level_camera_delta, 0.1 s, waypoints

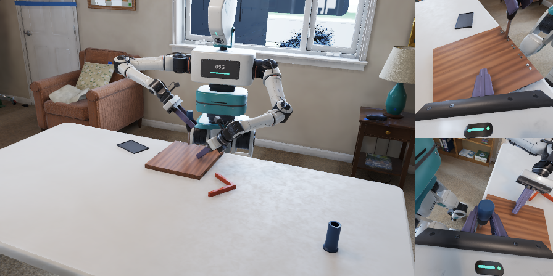R -52 634 1758, 72 67 -17, -22 -1 -98, 31. L -14 730 1593, -59 69 43, 59 0 81, 0. Base. Camera 767, 1 37 93, 100 -3 0

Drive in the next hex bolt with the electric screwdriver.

R499504500501502499485 L500503500500500498500 B500500500
